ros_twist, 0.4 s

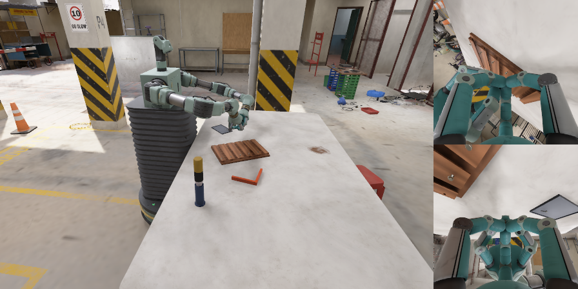R 527 -15 86, 18 54 -82, -69 66 29, 1, tips 0 -10 131, 7 4 130, -7 3 130. L 528 -13 73, -23 -71 -66, 21 63 -75, 0, tips 0 8 131, 7 -3 131, -7 -4 131. Base. Camera 585 -1430 702, -13 88 -47, 99 14 0

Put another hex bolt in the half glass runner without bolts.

right_twist: {linear: {x: 0.000, y: 0.000, z: 0.000}, angular: {x: 0.00, y: 0.00, z: 0.00}}
right_gripper: {position: 0.000}
right_thumb: {thumb_x: 0.000, thumb_y: 0.000, thumb_z: 0.000}
right_index: {index_x: 0.000, index_y: 0.000, index_z: 0.000}
right_middle: {middle_x: 0.003, middle_y: 0.000, middle_z: 0.000}
left_twist: {linear: {x: 0.001, y: 0.000, z: -0.001}, angular: {x: 0.00, y: 0.00, z: 0.00}}
left_gripper: {position: 0.006}
left_thumb: {thumb_x: 0.000, thumb_y: 0.011, thumb_z: 0.005}
left_index: {index_x: 0.014, index_y: -0.008, index_z: 0.008}
left_middle: {middle_x: -0.013, middle_y: -0.007, middle_z: 0.008}
cmd_vel: {linear: {x: 0.000, y: 0.000}, angular: {z: 0.000}}
